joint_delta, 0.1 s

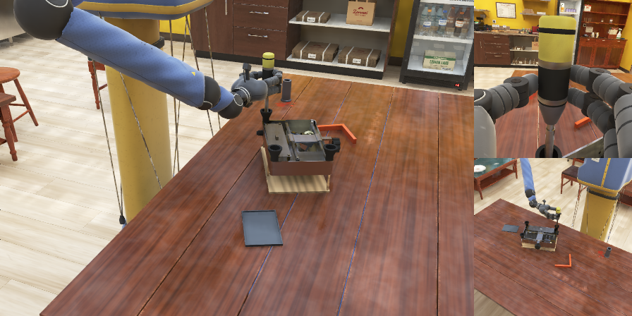R joints 15 72 -63 115 -4 45 128, 472 -194 270, 11 99 1, 99 -11 0, 31, tips 0 -27 176, 15 27 178, -15 27 178. Torso joints 907. Base. Camera 874 -1565 757, -30 82 -48, 94 35 1

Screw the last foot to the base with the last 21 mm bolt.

R499503503504500499502485t500521492i500484495m500483494 B500500500
